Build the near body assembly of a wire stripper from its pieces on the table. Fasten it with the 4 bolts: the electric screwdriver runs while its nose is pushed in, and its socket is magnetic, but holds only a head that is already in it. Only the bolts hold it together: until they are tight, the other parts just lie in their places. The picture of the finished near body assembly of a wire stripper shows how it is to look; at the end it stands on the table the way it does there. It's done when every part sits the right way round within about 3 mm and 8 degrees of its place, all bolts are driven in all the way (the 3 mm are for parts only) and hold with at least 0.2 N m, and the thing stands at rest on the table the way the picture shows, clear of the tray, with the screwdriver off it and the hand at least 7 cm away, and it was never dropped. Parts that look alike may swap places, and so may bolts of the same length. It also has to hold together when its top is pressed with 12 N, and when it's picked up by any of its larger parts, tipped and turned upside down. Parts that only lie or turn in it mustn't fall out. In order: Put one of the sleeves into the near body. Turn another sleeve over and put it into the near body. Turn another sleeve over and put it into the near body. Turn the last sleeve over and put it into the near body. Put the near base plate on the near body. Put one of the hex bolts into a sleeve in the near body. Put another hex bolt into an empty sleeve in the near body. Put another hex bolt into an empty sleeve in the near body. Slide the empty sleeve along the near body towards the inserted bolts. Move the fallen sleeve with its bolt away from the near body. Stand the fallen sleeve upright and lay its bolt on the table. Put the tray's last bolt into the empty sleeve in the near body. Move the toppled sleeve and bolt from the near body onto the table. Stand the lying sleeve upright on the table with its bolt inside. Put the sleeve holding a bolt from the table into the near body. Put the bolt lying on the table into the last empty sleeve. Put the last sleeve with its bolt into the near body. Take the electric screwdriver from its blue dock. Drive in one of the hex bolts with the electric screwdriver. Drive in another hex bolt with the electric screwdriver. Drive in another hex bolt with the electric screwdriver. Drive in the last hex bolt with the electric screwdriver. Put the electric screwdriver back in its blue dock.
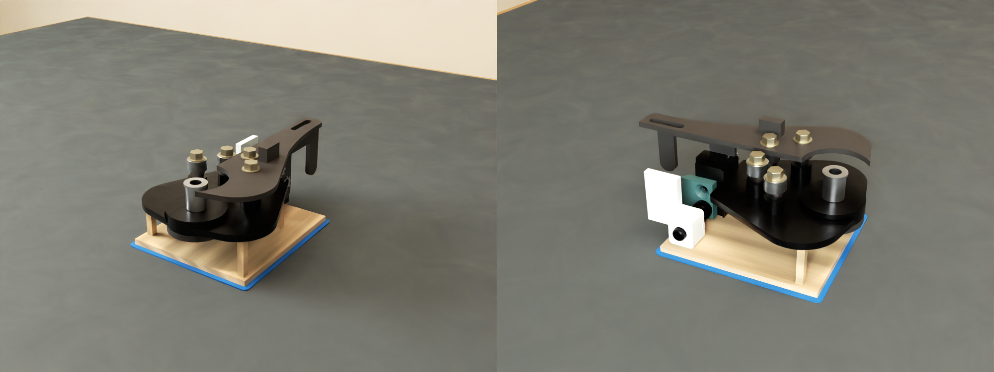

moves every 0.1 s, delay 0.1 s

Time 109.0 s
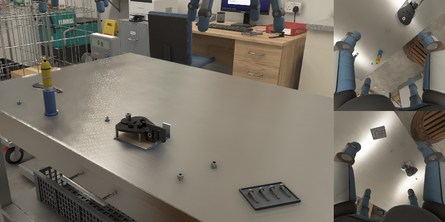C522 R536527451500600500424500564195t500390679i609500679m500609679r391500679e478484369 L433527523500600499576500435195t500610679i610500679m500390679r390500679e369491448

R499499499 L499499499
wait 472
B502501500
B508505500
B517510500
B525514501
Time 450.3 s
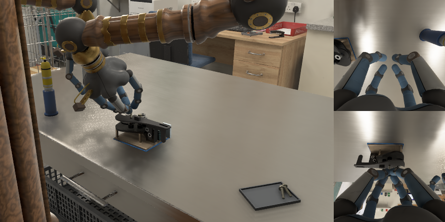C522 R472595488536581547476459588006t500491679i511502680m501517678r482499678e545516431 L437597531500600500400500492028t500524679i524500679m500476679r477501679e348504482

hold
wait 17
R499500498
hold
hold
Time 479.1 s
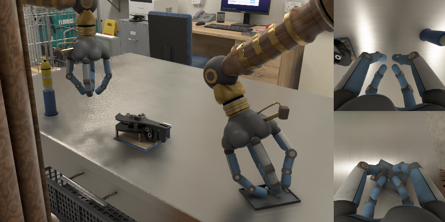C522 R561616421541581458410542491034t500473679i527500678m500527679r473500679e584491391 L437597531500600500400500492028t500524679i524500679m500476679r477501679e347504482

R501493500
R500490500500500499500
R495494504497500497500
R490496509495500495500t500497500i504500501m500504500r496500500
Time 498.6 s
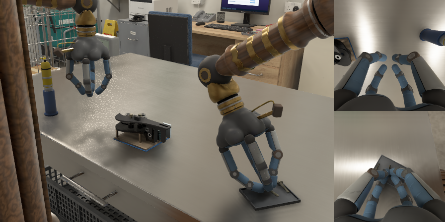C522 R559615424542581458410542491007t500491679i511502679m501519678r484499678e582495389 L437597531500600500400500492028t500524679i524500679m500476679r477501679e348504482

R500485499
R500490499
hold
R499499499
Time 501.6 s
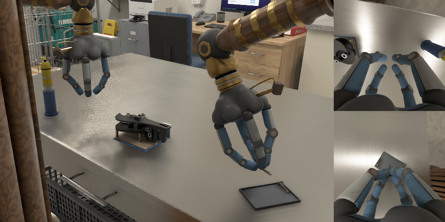C522 R552602430534588468406531486007t500491679i511502679m501519678r484499678e588486386 L437594521500600500404500473028t500524679i524500679m500476679r477501679e342509477

R476488525508492514500 L497494477500488500500e494507492
R477487525509492513500 L498495476500487500500
R476487525509491513500 L497495477499487500500
R475487525509491514500 L497496476499488500500
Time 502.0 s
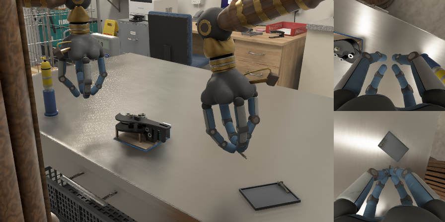C522 R541597442519597483404515476007t500491679i511502679m501519678r484499678e589482383 L436591512500600500411500455028t500524679i524500679m500476679r477501679e339513472

R475488525509491514500 L496496476500488500500
R475488525509492514500 L497497476500488500500
R474488525508492514500 L497498476500487500500e497511489
R474489526509491514500 L497499476499487501500
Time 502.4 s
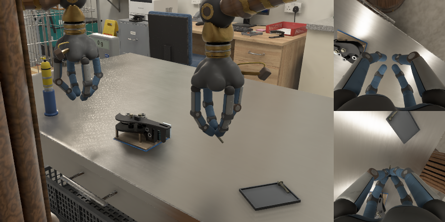C522 R530592453500600496407498464007t500491679i511502679m501519678r484499678e590481381 L435590501500600500421500439028t500524679i524500679m500476679r477501679e336519466

R475489526509491514500 L498499476499488501500
R476489525509492514500 L498498477500488500500
R477490524509492514500e497509496 L497497477500488500500
R477492522508491514500 L497495476500488500500
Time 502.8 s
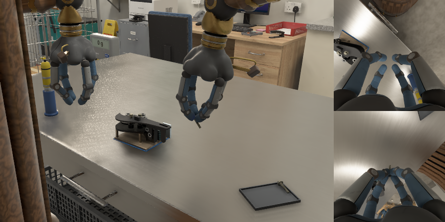C522 R518588465479598506414485451007t500491679i511502679m501519678r484499678e589483381 L435589491500600500434500425028t500524679i524500679m500476679r477501679e335525459

R478495523506491515500 L498495476500487500500
R477497526504491516500 L498497477500487500500
R476498528502492516500 L497498478499488501500e501509485
R474498529502492516500 L498499477499488501500
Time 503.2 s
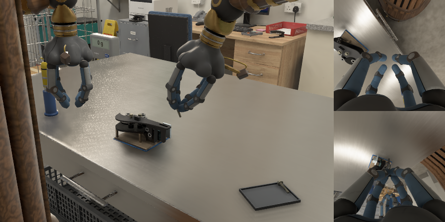C522 R508586475457590508427471438007t500491679i511502679m501519678r484499678e586488386 L434588481500600500450500413028t500524679i524500679m500476679r477501679e335530451

R473499528502491516500 L499498476500487500500
R474499526502491515500 L499498476500487500500
R476499524502491515500 L499498478500488500500e501508489
R478502522502492515500 L499502479500488500500e498501499
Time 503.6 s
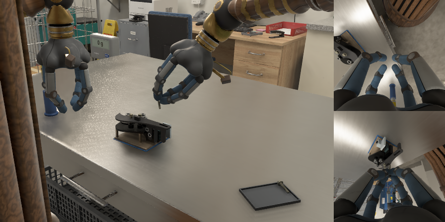C522 R496585487437577502445456429007t500491679i511502679m501519678r484499678e579499397 L435587471500600500468500405028t500524679i524500679m500476679r477501679e335535444

R481505521502493514500 L498506483500489500500e497499500
R486510517501494510500 L498510486500492500500
R493518508501497505500 L498514488499496500500
R498521500 L498516490
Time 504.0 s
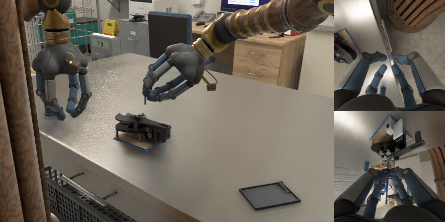C522 R488588496424564495462449423007t500491679i511502679m501519678r484499678e569508405 L434591464500600500482500402028t500524679i524500679m500476679r477501679e334536442

R499520497 L499514495500500500500
R499515498e495505504 L499510499
R499507499
L498501500
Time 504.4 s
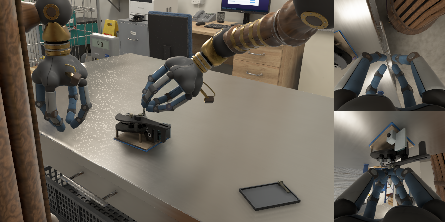C522 R488596495423564496462449423007t500491679i511502679m501519678r484499678e567511405 L434596463499600500482500402028t500524679i524500679m500476679r477501679e333536441

hold
L499499499
hold
hold
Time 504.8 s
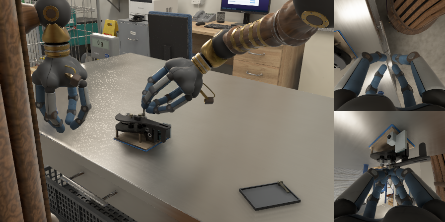C522 R488596495423564496462449423007t500491679i511502679m501519678r484499678e567511405 L434596463500600500482500402028t500524679i524500679m500476679r477501679e333536441

hold
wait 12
R499499500500500499500
R499500502500500496500
R498500503501500495500
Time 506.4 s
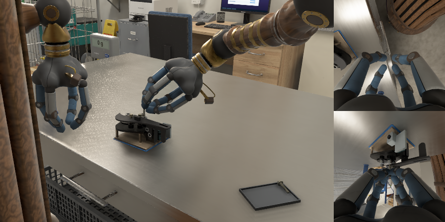C522 R488596495424565496461450423007t500491679i511502679m501519678r484499678e568510406 L434596463500600500482500402028t500524679i524500679m500476679r477501679e333536441

hold
hold
hold
hold
hold
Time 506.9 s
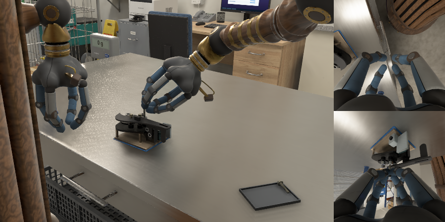C522 R488596496427568496459452423007t500491679i511502679m501519678r484499678e568509406 L434596463500600500482500402028t500524679i524500679m500476679r477501679e333536441

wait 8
R499500499500500499500
R499500498
hold
hold
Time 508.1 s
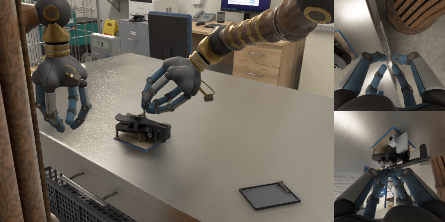C522 R488597496427568496459452423007t500491679i511502679m501519678r484499678e568509406 L434596463500600500482500402028t500524679i524500679m500476679r477501679e333536441

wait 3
R499500500
R500501500
R499501500
R499501500
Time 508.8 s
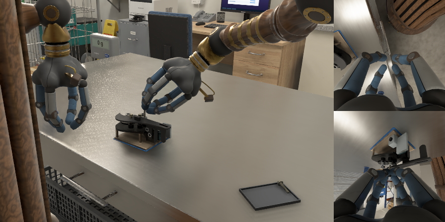C522 R488597496427568496459452423008t500491679i511502679m501519678r484499678e568510406 L434596463500600500482500402028t500524679i524500679m500476679r477501679e333536441

hold
hold
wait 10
R499498499
R498496499
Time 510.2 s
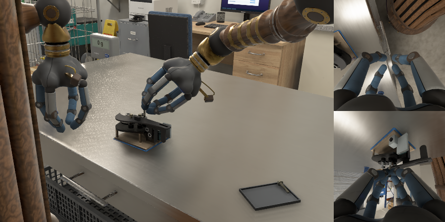C522 R488597496427568496459452423008t500492679i511502679m501519678r484499678e568510406 L434596463500600500482500402028t500524679i524500679m500476679r477501679e333536441

hold
hold
hold
hold
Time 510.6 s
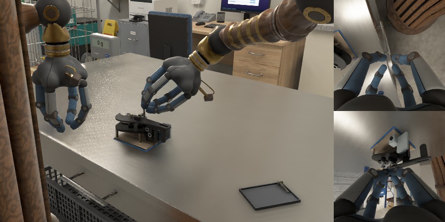C522 R488596496427568496459452423008t500492679i511502679m501519678r484499678e568509406 L434596463500600500482500402028t500524679i524500679m500476679r477501679e333536441

hold
R499499500
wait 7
R500499498
hold
hold
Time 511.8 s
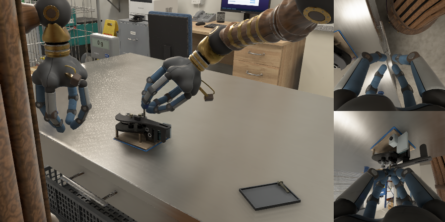C522 R488596496427568496459452423008t500492679i511502679m501519678r484499678e568509406 L434596463500600500482500402028t500524679i524500679m500476679r477501679e333536441

hold
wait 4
R498499498
hold
R499499499
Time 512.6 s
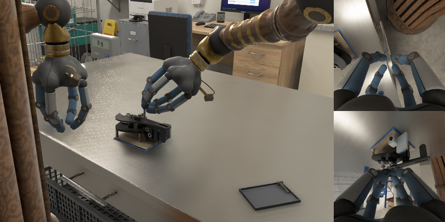C522 R488596496427568496459452423008t500492679i511502679m501519678r484499678e568509406 L434596463500600500482500402028t500524679i524500679m500476679r477501679e333536441

hold
hold
hold
R499500499
R499501499
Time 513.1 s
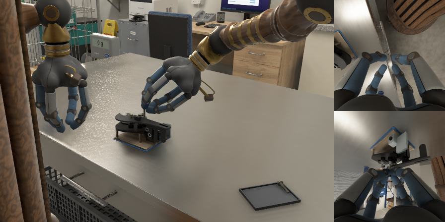C522 R488597496427568496459452423008t500492679i511502679m501519678r484499678e568510406 L434596463500600500482500402028t500524679i524500679m500476679r477501679e333536441

R499502499
R499502499
hold
hold
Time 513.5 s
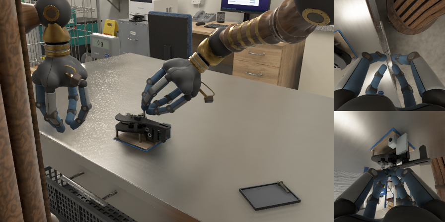C522 R488598496427568496459452423008t500492679i511502679m501519678r484499678e568510406 L434596463500600500482500402028t500524679i524500679m500476679r477501679e333536441

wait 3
R499500500
R499502500
R499503499
R499503499
R500503499
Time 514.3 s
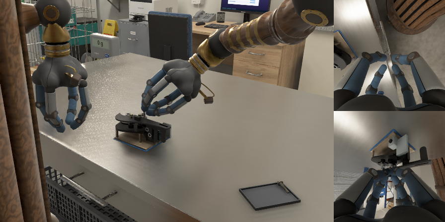C522 R488599496427568496459452423008t500492679i511502679m501519678r484499678e567511406 L434596463500600500482500402028t500524679i524500679m500476679r477501679e333536441

R499503499
R499502500
hold
hold
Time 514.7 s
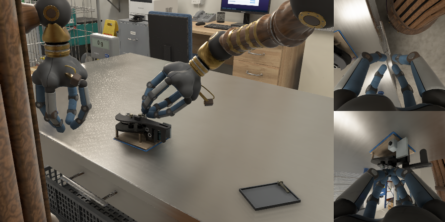C522 R488600496427568496459452423008t500492679i511502679m501519678r484499678e566511406 L434596463500600500482500402028t500524679i524500679m500476679r477501679e333536441

hold
hold
hold
R498500499
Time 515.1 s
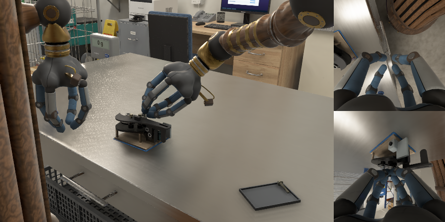C522 R488600496427568496459452423008t500492679i511502679m501519678r484499678e566511406 L434596463500600500482500402028t500524679i524500679m500476679r477501679e333536441

hold
hold
R498499499
Re500498504
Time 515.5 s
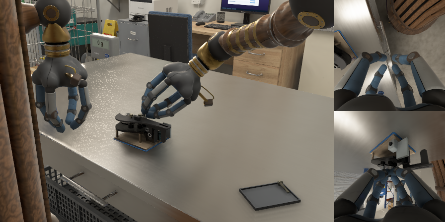C522 R488601496427568496459452423008t500492679i511502679m501519678r484499678e566512406 L434596463500600500482500402028t500524679i524500679m500476679r477501679e333536441

hold
hold
hold
R500498498
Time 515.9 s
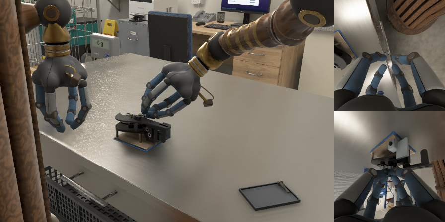C522 R488601496427568496459452423008t500492679i511502679m501519678r484499678e566511407 L434596463500600500482500402028t500524679i524500679m500476679r477501679e333536441

hold
hold
hold
hold
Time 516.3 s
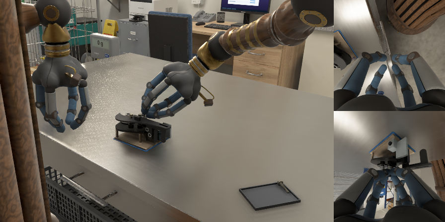C522 R488600496427568496459452423008t500492679i511502679m501519678r484499678e567511406 L434596463500600500482500402028t500524679i524500679m500476679r477501679e333536441

hold
hold
hold
R499500499
R499502499
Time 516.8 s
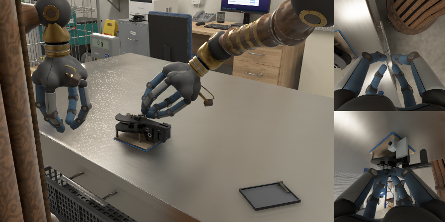C522 R488600496427568496459452423008t500492679i511502679m501519678r484499678e567511406 L434596463500600500482500402028t500524679i524500679m500476679r477501679e333536441

R500502500
R500501500
hold
hold
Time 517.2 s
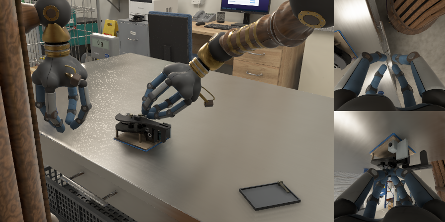C522 R488601496427568496459452423008t500492679i511502679m501519678r483499678e566511407 L434596463500600500482500402028t500524679i524500679m500476679r477501679e333536441

hold
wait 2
R498501499
hold
R498501499
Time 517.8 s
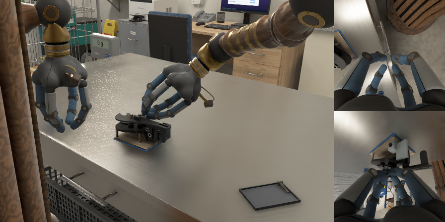C522 R488601496427568496459452423008t500492679i511502679m500519678r483499678e566511407 L434596463500600500482500402028t500524679i524500679m500476679r477501679e333536441

hold
hold
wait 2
R499499499
R499498499
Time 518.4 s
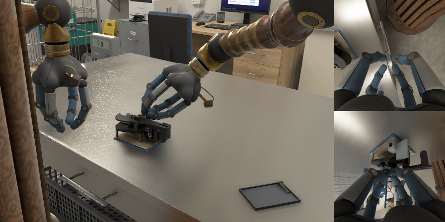C522 R488601496427568496459452423008t500492679i511502679m500519678r483499678e566511407 L434596463500600500482500402028t500524679i524500679m500476679r477501679e333536441

R499498499
hold
hold
hold
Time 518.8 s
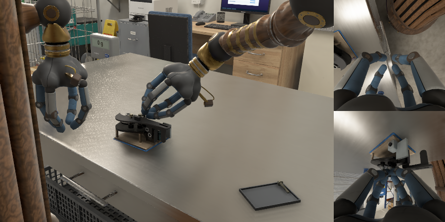C522 R488601496427568496459452423008t500492679i511502679m501519678r483499678e566511406 L434596463500600500482500402028t500524679i524500679m500476679r477501679e333536441

hold
R499499499500500501500
R499499500500500502500
R500499500500500503500
R499498500500500503500
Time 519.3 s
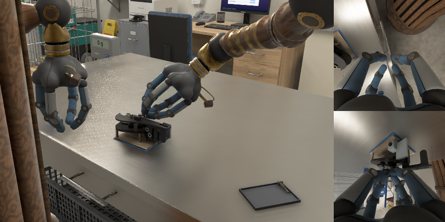C522 R488601496426567496460451423008t500492679i511502679m501519678r483499678e565512406 L434596463500600500482500402028t500524679i524500679m500476679r477501679e333536441

R499499500500500502500
hold
R499499499
hold
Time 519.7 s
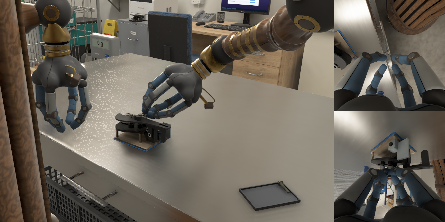C522 R488601496424565496461450423008t500492679i511502679m501519678r483499678e565513406 L434596463500600500482500402028t500524679i524500679m500476679r477501679e333536441

hold
hold
R500499499
hold
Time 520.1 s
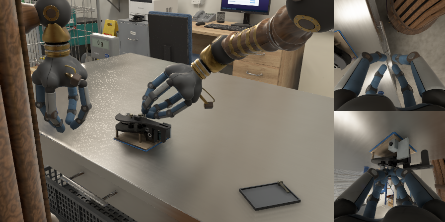C522 R488601496424565496461450423008t500492679i511502679m501519678r483499678e565513406 L434596463500600500482500402028t500524679i524500679m500476679r477501679e333536441

R500499499
hold
hold
hold
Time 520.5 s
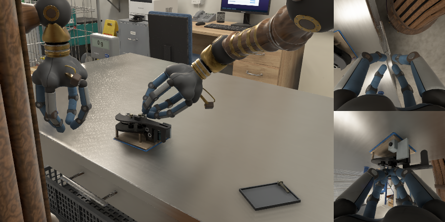C522 R489601496424565496461450423008t500492679i511502679m501519678r483499678e565513406 L434596463500600500482500402028t500524679i524500679m500476679r477501679e333536441

hold
R498499499
R498499498
hold
hold
